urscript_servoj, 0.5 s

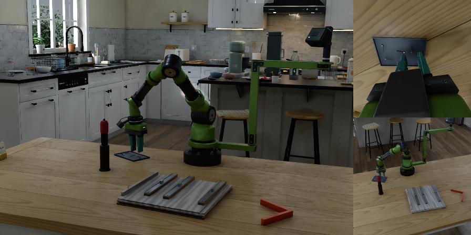R joints 15 43 -74 130 35 60 56, 57 -296 805, -6 3 -100, 27 96 1, 30. Camera 1947 514 1327, -93 -31 -18, -31 95 2
servoj([0.2665, 0.7469, -1.2965, 2.2640, 0.6055, 1.0541, 0.9788])
rq_move(173)

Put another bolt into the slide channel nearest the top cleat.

servoj([0.2646, 0.7557, -1.2910, 2.2692, 0.6228, 1.0366, 0.9792])
rq_move(228)
